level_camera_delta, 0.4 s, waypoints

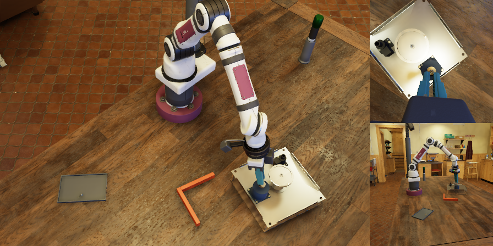R 234 987 558, 23 97 -7, -27 0 -96, 6. Camera 1880, 1 79 61, 100 -2 0

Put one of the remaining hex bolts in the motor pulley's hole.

R500506500500500500498
